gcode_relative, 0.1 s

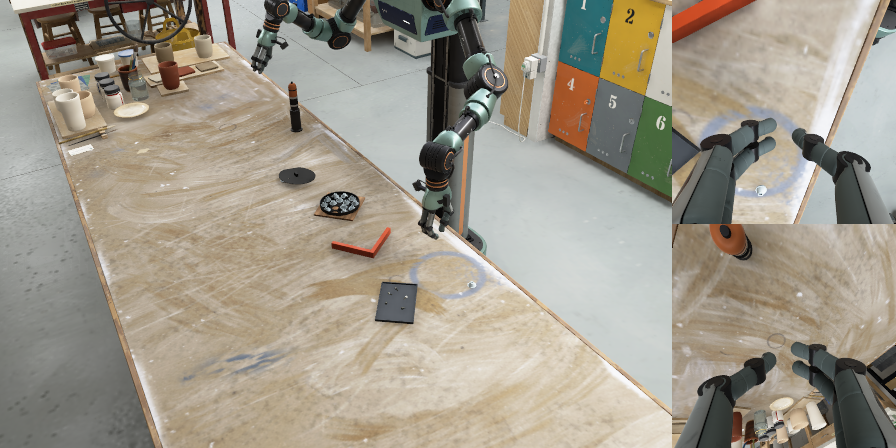R 503 -358 256, 36 -10 -93, 74 64 22, 16, tips 0 -17 146, 12 16 147, -12 16 147. L 390 645 78, -5 -2 -100, -98 -19 5, 17, tips 0 18 146, 12 -16 146, -12 -16 146. Base. Camera 1237 1830 1108, -34 -75 -57, -89 45 -6

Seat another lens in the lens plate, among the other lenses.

T1 G91 G1 X0.0 Y0.0 Z0.0 A0.0 B0.0 C0.0 S16.7
T2 G91 G1 X-0.4 Y0.7 Z0.2 A0.0 B0.0 C0.0 S16.4
